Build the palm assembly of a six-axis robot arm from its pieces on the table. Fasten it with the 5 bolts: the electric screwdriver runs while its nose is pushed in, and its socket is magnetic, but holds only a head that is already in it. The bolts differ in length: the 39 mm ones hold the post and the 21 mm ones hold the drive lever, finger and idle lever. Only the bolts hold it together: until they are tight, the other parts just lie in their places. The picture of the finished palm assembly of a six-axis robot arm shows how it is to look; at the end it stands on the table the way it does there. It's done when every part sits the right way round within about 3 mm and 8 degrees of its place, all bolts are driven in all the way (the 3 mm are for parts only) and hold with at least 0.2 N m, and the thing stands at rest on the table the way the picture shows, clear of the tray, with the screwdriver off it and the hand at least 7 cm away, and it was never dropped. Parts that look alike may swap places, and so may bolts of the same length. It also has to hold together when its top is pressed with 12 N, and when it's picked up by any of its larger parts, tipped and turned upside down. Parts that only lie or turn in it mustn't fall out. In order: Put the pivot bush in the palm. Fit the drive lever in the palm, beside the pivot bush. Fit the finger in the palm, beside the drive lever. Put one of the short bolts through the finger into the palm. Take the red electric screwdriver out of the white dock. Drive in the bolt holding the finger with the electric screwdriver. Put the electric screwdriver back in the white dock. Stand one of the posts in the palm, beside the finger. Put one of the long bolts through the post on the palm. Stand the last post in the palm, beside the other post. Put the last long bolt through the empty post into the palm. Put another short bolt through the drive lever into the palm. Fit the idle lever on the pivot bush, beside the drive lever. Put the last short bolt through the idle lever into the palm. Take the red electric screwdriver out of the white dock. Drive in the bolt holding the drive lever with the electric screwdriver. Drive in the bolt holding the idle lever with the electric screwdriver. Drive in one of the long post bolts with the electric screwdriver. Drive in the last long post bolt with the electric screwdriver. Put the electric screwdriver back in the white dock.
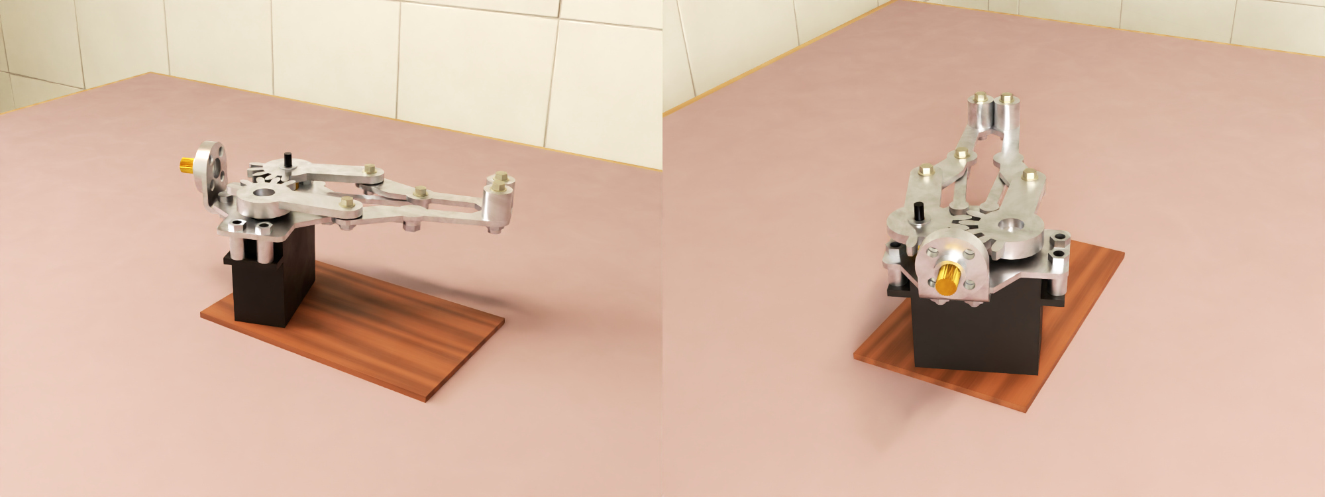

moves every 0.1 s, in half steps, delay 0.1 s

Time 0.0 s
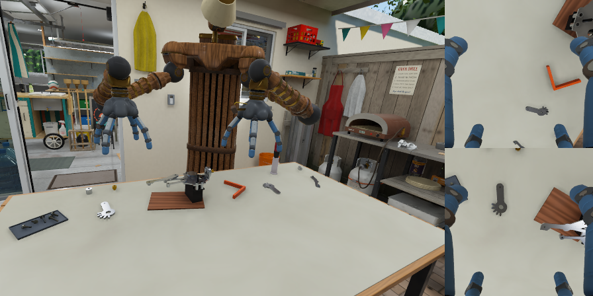C516 R404557463499600499599501488195t500390679i609500679m500609679r391500679e352526544 L533551461501600500401501512196t500610679i610500679m500390679r390500679e608521521

R500498502 L500498502
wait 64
B499496504
B498486514
B497474526
B497462537
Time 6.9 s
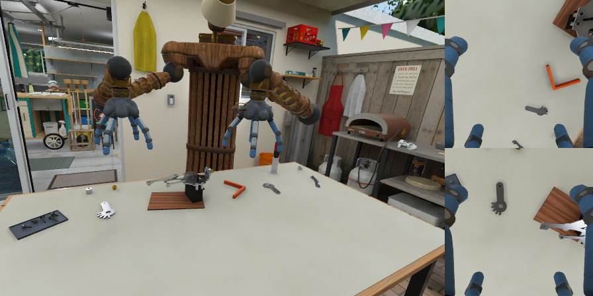C516 R406556462499600499599501489195t500390679i609500679m500609679r391500679e351526542 L534551462501600500400501510196t500610679i610500679m500390679r390500679e607521524

R491500504 L491496504 B496453546
B495445553
B495441558
B496439561
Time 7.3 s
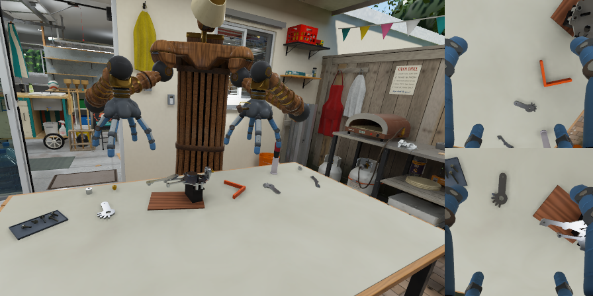C516 R409557456499600499600501503195t500390679i609500679m500609679r391500679e344526528 L536551474501600500400501496196t500610679i610500679m500390679r390500679e601521545

B496439561
B495442558
B495448552
B496456544
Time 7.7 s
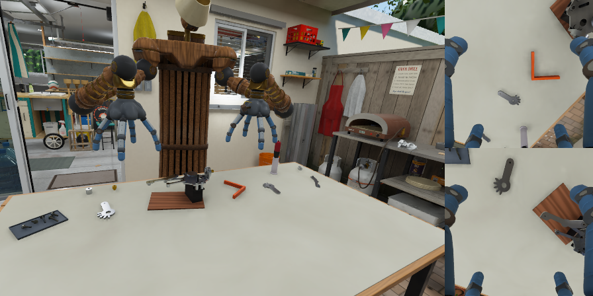C516 R415557449500600499598501521195t500390679i609500679m500609679r391500679e339526508 L537551491501600500403501478196t500610679i610500679m500390679r390500679e588521572

B497466534
B498478523
B499490510
hold
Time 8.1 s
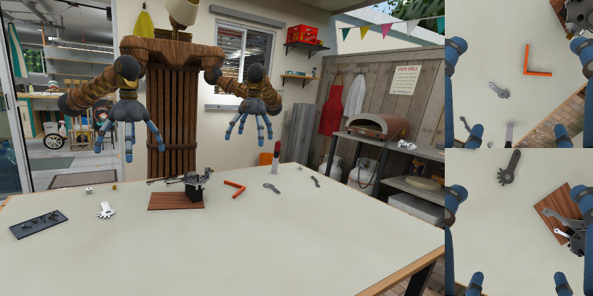C516 R419557446500600499595500532195t500390679i609500679m500609679r391500679e338526496 L536550500501600500405501467196t500610679i610500679m500390679r390500679e579521587

hold
hold
hold
hold
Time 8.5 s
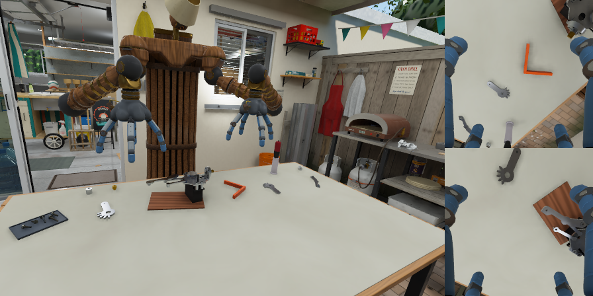C516 R421557446500600499595501532195t500390679i609500679m500609679r391500679e338526496 L537551501501600500406501467196t500610679i610500679m500390679r390500679e578521587

hold
hold
hold
hold
